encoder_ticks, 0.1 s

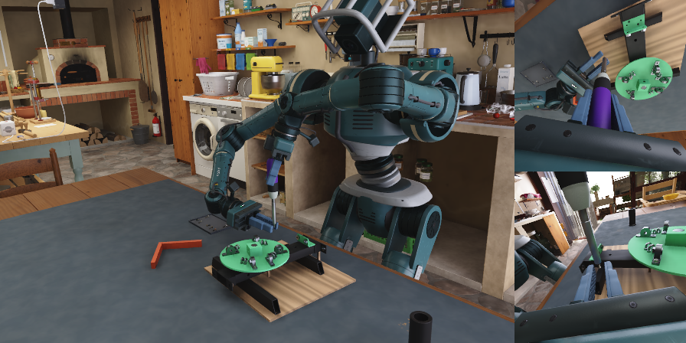R joints 49 48 -86 89 -25 57 -114, 362 -70 93, -25 95 -19, 97 26 0, 17. L joints 105 12 -100 116 -99 70 -110, 363 -63 236, 27 -21 -94, 61 79 0, 29. Torso joints 401. Base. Camera 1094 800 584, -60 -75 -28, -77 63 -5
2606,2597,1074,3060,1766,2697,752,17,3238,2179,915,3364,923,2847,795,29,401,0,0,2048

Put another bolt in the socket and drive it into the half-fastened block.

2609,2606,1075,3060,1766,2706,755,9,3244,2182,924,3360,935,2852,785,0,401,0,0,2048
